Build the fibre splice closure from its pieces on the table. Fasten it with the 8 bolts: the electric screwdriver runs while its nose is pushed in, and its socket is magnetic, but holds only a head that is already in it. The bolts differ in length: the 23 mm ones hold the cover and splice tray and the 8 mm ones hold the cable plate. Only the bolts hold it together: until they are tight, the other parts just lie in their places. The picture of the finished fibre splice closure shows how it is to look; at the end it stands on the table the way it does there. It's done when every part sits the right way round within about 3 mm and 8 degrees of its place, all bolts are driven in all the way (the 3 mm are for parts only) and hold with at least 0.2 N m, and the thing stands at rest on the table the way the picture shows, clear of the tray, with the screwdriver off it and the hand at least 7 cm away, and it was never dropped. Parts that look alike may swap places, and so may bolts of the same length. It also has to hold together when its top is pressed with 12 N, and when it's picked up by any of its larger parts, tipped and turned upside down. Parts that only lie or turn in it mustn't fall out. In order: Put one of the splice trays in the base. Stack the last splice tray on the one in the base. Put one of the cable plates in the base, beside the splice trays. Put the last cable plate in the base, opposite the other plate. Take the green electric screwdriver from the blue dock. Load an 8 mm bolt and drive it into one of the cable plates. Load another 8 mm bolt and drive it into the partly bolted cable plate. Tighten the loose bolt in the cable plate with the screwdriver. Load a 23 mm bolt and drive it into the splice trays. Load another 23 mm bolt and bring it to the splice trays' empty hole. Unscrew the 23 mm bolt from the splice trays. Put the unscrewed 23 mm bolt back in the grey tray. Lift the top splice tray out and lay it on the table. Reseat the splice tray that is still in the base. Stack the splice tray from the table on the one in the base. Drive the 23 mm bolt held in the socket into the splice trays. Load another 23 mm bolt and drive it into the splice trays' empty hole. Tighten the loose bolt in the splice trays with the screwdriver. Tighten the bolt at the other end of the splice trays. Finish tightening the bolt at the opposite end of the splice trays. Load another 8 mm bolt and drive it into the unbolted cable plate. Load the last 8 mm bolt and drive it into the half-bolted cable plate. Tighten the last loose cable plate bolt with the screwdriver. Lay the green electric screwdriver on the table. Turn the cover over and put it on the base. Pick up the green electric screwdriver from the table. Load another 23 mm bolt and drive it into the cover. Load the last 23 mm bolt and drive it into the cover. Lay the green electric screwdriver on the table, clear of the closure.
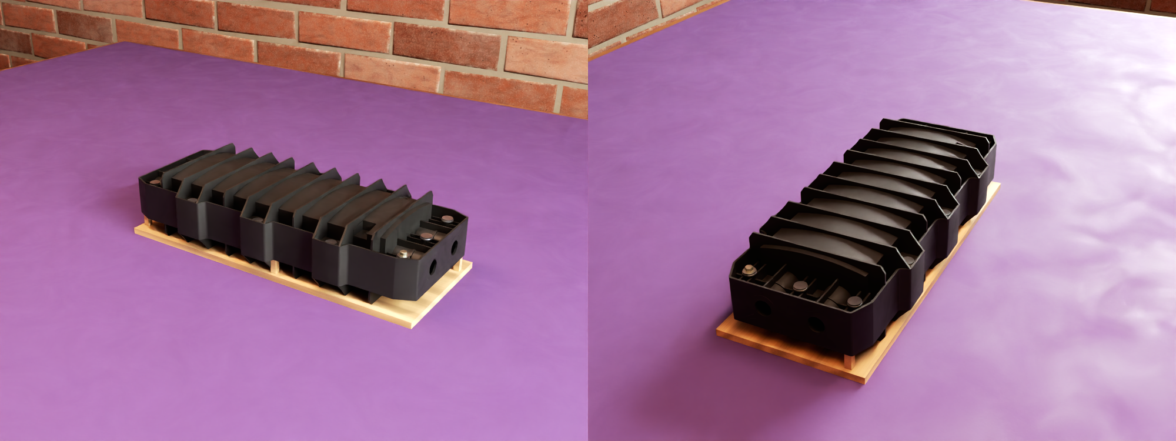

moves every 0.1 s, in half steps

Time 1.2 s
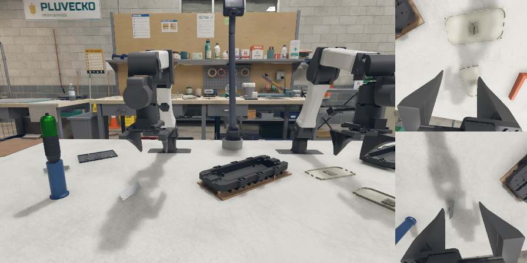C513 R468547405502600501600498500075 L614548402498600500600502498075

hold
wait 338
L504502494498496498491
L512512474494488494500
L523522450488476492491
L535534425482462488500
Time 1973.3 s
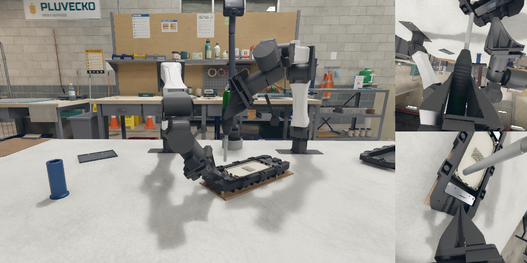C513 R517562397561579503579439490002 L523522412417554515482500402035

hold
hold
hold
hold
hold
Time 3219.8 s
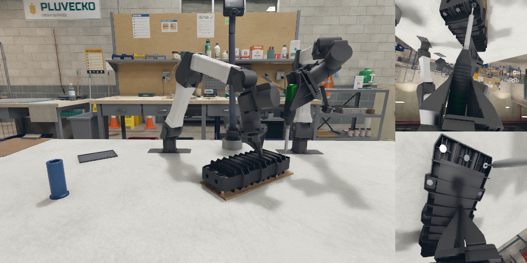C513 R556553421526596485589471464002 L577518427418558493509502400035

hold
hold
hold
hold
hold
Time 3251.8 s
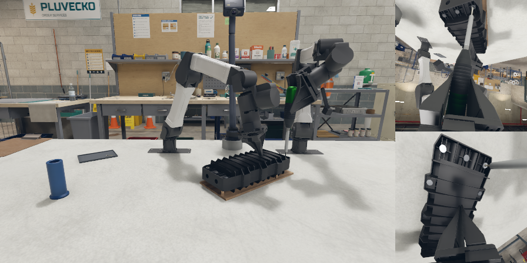C513 R556553421526595485589470464002 L576520426419558496508504400035

hold
hold
hold
hold
hold
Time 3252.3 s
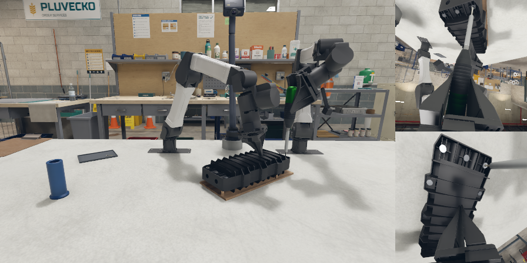C513 R556553421526595485589470464002 L576520426419558496508504400035

hold
hold
hold
hold
hold
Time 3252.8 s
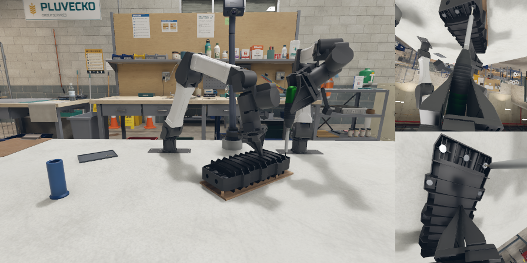C513 R556553421526595485589470464002 L576520426419558496508504400035

hold
hold
hold
hold
hold
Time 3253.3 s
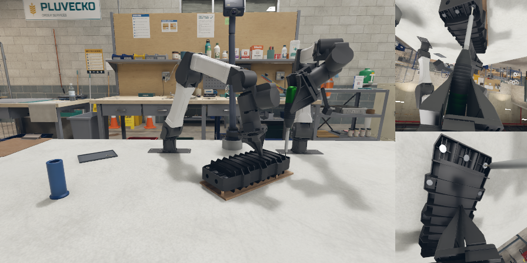C513 R556553421526595485589470464002 L576520426419558496508504400035

hold
hold
hold
hold
hold
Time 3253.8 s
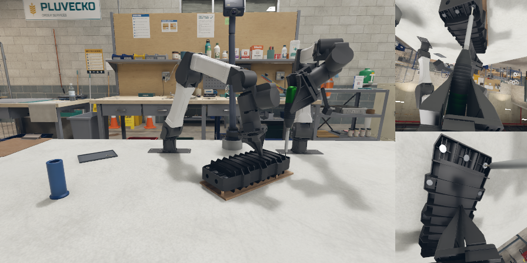C513 R556553421526595485589470464002 L576520426419558496508504400035

hold
hold
hold
hold
hold
